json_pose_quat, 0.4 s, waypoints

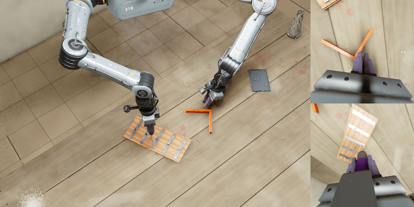R 507 -121 196, 1 0 -100, 99 -17 0, 33. L 390 194 73, -8 -31 -95, -100 0 9, 8. Base. Camera 1356 -250 1563, -57 11 -81, 28 96 -7
{"right": {"position": [0.507, -0.121, 0.196], "rotation": [0.000, 0.763, 0.646, 0.003], "gripper": 0.033}, "left": {"position": [0.390, 0.194, 0.073], "rotation": [0.142, 0.701, -0.694, 0.082], "gripper": 0.008}, "base": [0.000, 0.000, 0.000]}

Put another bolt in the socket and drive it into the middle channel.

{"right": {"position": [0.508, -0.122, 0.186], "rotation": [0.000, 0.767, 0.642, 0.003], "gripper": 0.000}, "left": {"position": [0.360, 0.292, 0.071], "rotation": [0.060, 0.726, -0.685, -0.007], "gripper": 0.009}}
